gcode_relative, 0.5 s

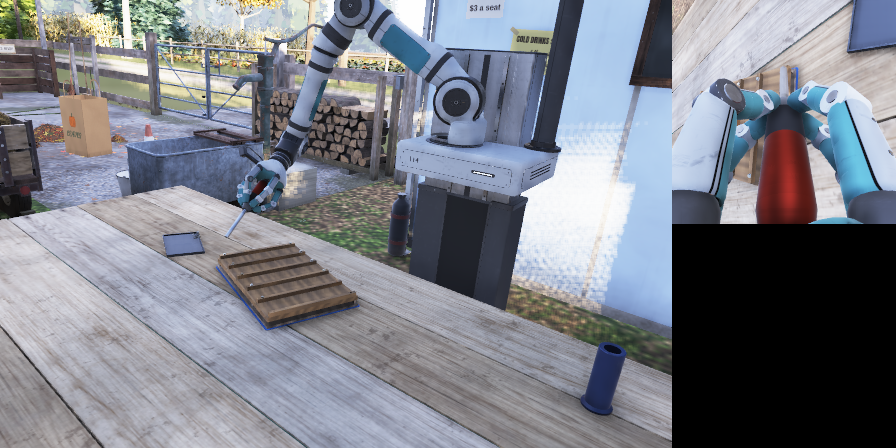R 414 -389 890, 83 19 -52, -54 5 -84, 20, tips 0 -19 145, 18 -6 145, 10 14 145, -10 14 145, -17 -6 146. Base. Camera 1223 552 1293, -73 -59 -34, -64 77 5

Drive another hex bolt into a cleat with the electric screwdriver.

G91 G1 X-44.7 Y-42.8 Z-13.2 A-19.7 B-9.0 C-13.5 S4.9
M100 (thumb) 0.0 0.1 -1.1
M100 (index) 0.0 -0.9 -1.0
M100 (middle) -0.5 -0.3 -0.9
M100 (little) 0.2 1.1 0.0
